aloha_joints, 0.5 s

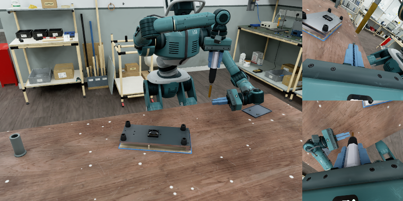R joints 112 10 -88 83 -69 98 95, 433 13 326, 0 0 -100, -35 -94 0, 29. L joints 33 24 -30 80 -65 88 -64, 433 46 127, -32 -93 -17, -92 26 29, 2. Torso joints 350. Base. Camera 1293 -551 656, -85 26 -47, 29 96 1
[0.568, 0.420, -0.531, 1.393, -1.134, 1.528, -1.117, 0.02, 1.961, 0.183, -1.536, 1.446, -1.202, 1.719, 1.654, 0.27, 0.350, 0.000, 0.000, 0.000]

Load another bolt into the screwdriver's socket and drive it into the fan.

[0.558, 0.326, -0.496, 1.319, -1.109, 1.555, -1.442, 0.04, 1.962, 0.183, -1.535, 1.446, -1.201, 1.721, 1.653, 0.00, 0.351, 0.000, 0.000, 0.000]
